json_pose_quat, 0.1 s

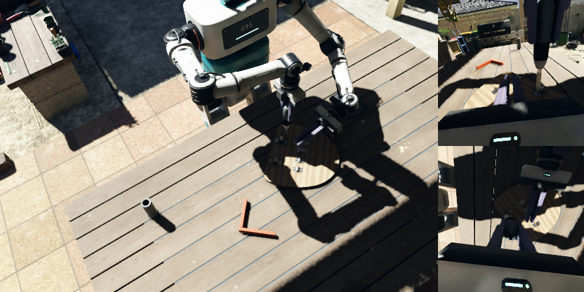R 413 -3 187, 0 0 -100, 100 -1 0, 31. L 489 -3 90, -1 -97 -25, -100 1 0, 10. Base. Camera 1113 -584 1287, -54 21 -81, 51 85 -12
{"right": {"position": [0.413, -0.003, 0.187], "rotation": [0.001, -0.711, -0.704, 0.001], "gripper": 0.031}, "left": {"position": [0.489, -0.003, 0.090], "rotation": [0.436, 0.557, -0.560, 0.432], "gripper": 0.010}, "base": [0.000, 0.000, 0.000]}

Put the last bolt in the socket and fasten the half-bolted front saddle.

{"right": {"position": [0.413, -0.005, 0.187], "gripper": 0.022}, "left": {"position": [0.488, -0.003, 0.091]}}
